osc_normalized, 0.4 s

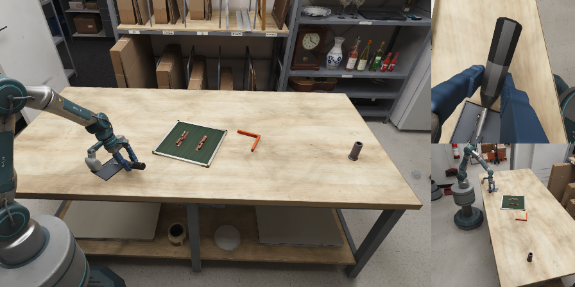R 402 -294 52, -11 -38 -92, -89 44 -8, 32. Base. Camera -473 -708 926, 77 2 -63, 3 -100 1

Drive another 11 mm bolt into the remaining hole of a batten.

[0.006, 0.035, -0.011, -0.004, -0.006, -0.021, 0.99, 0.000, 0.000, 0.000]
